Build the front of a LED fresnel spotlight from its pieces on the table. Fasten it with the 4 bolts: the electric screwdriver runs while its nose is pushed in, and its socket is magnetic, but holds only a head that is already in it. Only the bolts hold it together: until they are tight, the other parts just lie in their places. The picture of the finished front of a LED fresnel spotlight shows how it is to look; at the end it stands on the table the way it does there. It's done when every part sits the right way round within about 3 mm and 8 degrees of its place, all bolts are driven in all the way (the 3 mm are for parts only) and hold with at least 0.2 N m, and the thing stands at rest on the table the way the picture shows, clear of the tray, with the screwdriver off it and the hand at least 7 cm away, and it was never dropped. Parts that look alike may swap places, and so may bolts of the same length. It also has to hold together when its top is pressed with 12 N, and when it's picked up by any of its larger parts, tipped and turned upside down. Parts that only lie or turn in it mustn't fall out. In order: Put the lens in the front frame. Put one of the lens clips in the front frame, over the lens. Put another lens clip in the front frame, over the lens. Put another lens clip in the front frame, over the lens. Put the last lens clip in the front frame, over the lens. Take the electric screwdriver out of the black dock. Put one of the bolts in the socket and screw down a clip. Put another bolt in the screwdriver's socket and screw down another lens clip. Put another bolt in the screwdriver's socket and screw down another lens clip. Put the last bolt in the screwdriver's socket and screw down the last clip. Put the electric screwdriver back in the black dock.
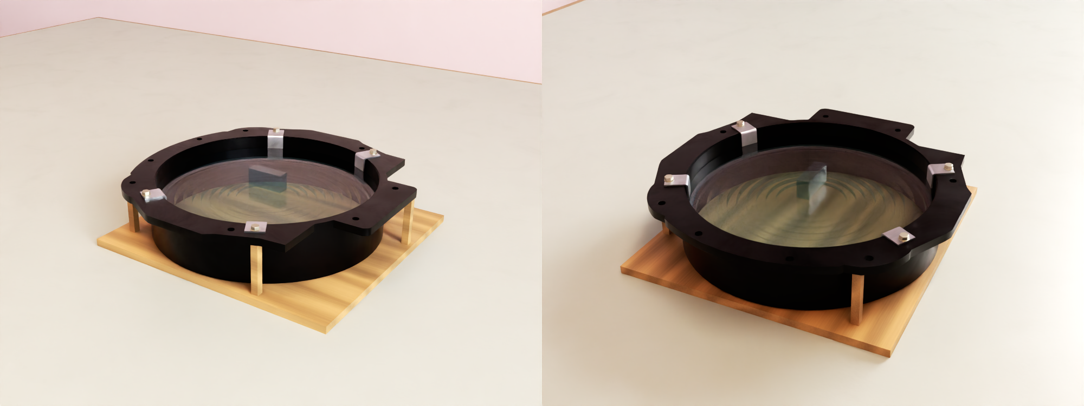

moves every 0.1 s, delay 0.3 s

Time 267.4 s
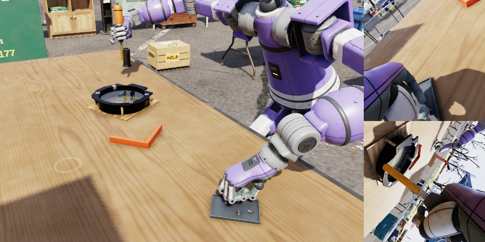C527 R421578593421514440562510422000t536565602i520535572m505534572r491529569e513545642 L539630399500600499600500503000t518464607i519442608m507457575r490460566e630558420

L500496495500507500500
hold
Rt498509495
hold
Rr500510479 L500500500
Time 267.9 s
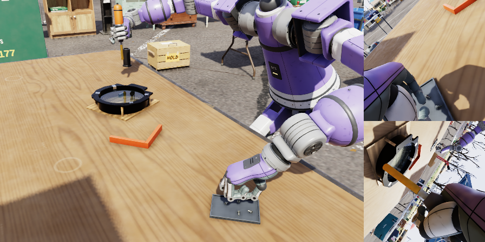C527 R421578593421514440562510422000t536565602i520535572m505534572r491529569e513545642 L539627396500600499599500487000t518464607i519442608m507457575r490460566e627558419

Rt498509494
hold
hold
hold
hold
hold
hold
Rr499510479
Rt498509494
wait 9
Rt497510494
hold
hold
hold
Rt498510493
hold
hold
hold
hold
hold
hold
hold
hold
Rr498510479
hold
hold
Ri499508484r499510479
hold
hold
hold
hold
hold
hold
hold
L500502501500503500500
L500504504500508500500
L501506507500513500500
L501507508501516500500
Rr500510479 L500508509500517500500
L500509508500516500500
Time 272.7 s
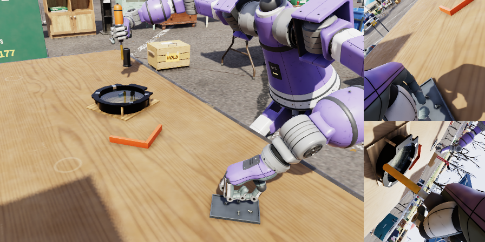C527 R421578593421514440562510422000t536565602i520535572m505534572r491529569e513545642 L539628397500600499598500482000t518464607i519442608m507457575r490460566e626558419

L501509505500511500500
L501508503
L501505501
Rr499510479
hold
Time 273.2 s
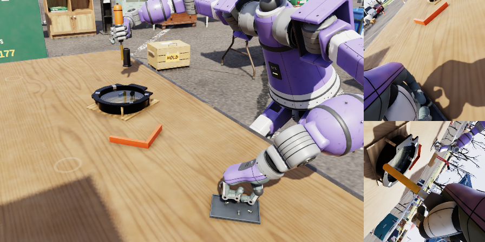C527 R421578593421514440562510422000t536565602i520535572m505534572r491529569e513545642 L539632401500600500590500456000t518464607i519442608m507457575r490460566e622562418

hold
hold
Ri498508484
Li499500501
L501501501
Rt497509494
L501501501
hold
hold
Li500499500
hold
hold
L501502501
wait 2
Lt500499500i500501501
Rr498510479 Lt500495500i500504501
Li501505500
Lt500496500i501505500
Lt500499500i500502500
Lt500500499i500502499m500500498r500500499
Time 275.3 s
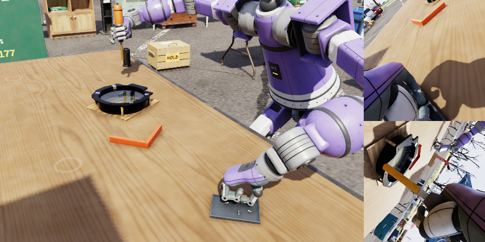C527 R421578593421514440562510422000t536565602i520535572m505534572r491529569e513545642 L539633401500600500590500456000t518462607i518443608m507457575r490460566e622562419

Rr499510479 Lt500499498m500500497r500500497
Lt500498499i500502499
Lm500500497r500500497
hold
hold
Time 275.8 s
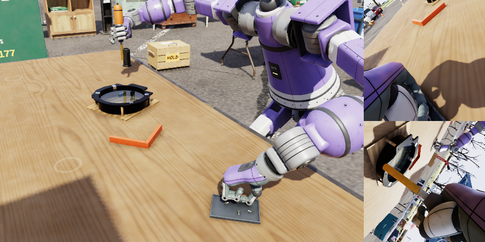C527 R421578593421514440562510422000t536565602i520535572m505534572r491529569e513545642 L539633401500600500590500456000t518460606i519447608m507457573r490460565e622562419

Lr500499499
Rr500510479
Lm500500499
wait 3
Rt498509495
hold
hold
Rt498509494
hold
hold
Rr499510480
hold
R502499496 L501498501t500499499
R504498490t498509494 L501492501
R509497480501499499500 L499487502498503501500
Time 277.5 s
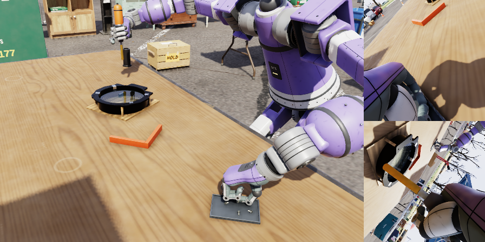C527 R421578593421514440562510422000t536565603i520535572m505534572r491529569e513545642 L539633401500600500590500456000t517460606i519447608m507457569r490459561e622562419

R514495469501498500500 L497486504495506503500
R518495458501498500500 L495488507492509505500
R520496453502498500500 L495489508490511506500
R522497450502497499500 L495490510489513508500
R522497450502497499500 L495491510490513509500
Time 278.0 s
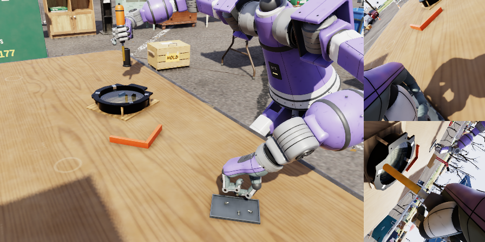C527 R426576581422514439563511423000t536565602i520535572m505534572r491529569e515542643 L538627403496600493586500449000t517460606i519447608m507457569r490459561e624560419

R521496448501497500500 L495491510490513509500
R520495447501497500500 L495491510490514509500
R519495448501497500500 L495492510491514510500
R519496449502497500500 L495492509492513510500
R520496450t497509494 L494491508492513511500
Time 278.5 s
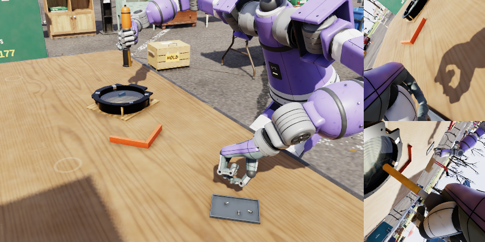C527 R436575557425514436566513426000t536565602i520536572m505534572r491529568e516541643 L535623407480596478573500432000t517460606i519447608m507457569r490459561e628558419

R521495449501497499500 L495492508493513511500
R522495448501497499500i499508484 L495493509493513511500
R522495448502497500500 L495493509494513512500
R521494450m500508481 L495494509494513512500i500502499
R520494450501498500500e473513473 L495494508495513512500
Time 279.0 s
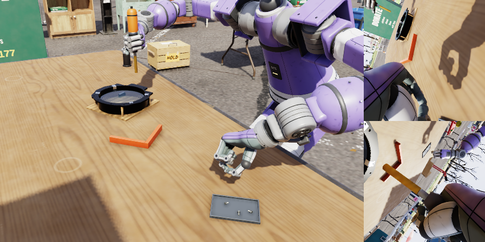C527 R447573530428515433569515429000t536565602i520536572m505533572r491529568e509548639 L531618411457586472555500416000t517460606i519447608m507457569r490459561e631557420

R519495450501497500500 L493494510495513513500
R520495448501497500500 L489493513496514513500
R521497449502498500500 L484494518496514513500
R521495447502498500500i499508483e472515455 L479495524497514513500e487509497
R519495448501498500500 L477497527498513513500
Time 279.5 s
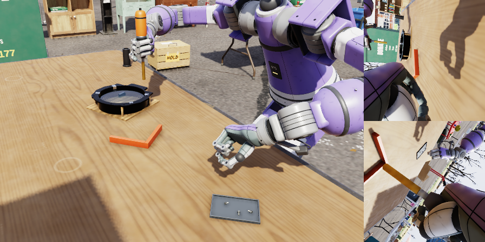C527 R458571504430515430572517432000t536565602i520536572m505533571r491529568e496558626 L527614416433571477534500406000t517460606i519447608m507457569r490459561e633557421

R519495448501498500500t498509494m500509482r498510480e479517448 L476496528498513514500
R520495447501498500500 L476497529499513514500e483524500
R519496447502498500500 L477497528500513514500
R518496448502498500500e491507444 L477499527500513513500e480533506
R519495447502497500500m500509483r499511481 L476498528501514514500e477538509
